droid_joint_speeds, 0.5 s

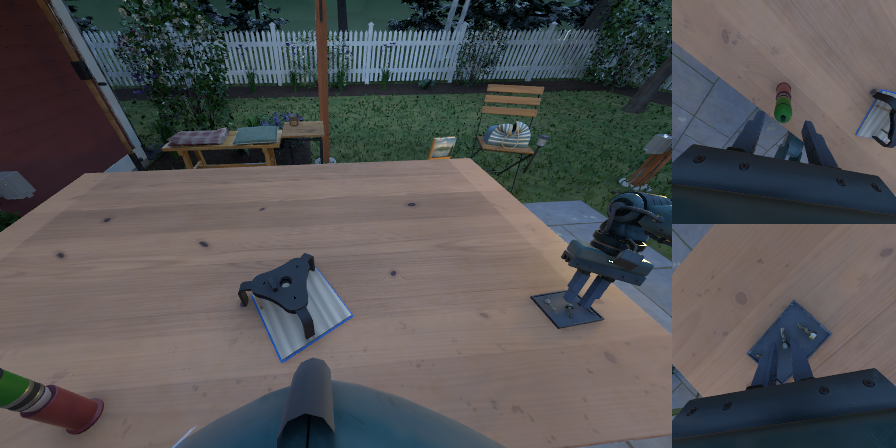R joints 74 77 -90 68 -80 92 20, 352 -558 39, -30 18 -94, 51 86 0, 18. L joints 115 103 -87 133 -75 114 -119, 242 406 239, 0 0 -100, 48 -88 0, 52. Torso joints 328. Base. Head -5 41. Camera 113 -7 504, 75 -6 -66, -8 -100 0

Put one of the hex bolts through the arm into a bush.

[-0.05, -0.02, -0.01, -0.02, 0.02, -0.06, 0.00, 0.83, 0.00, 0.00, 0.00, 0.00, 0.00, 0.00, 0.00, 0.52, 0.000, 0.000, 0.000, 0.000, 0.00, 0.00]
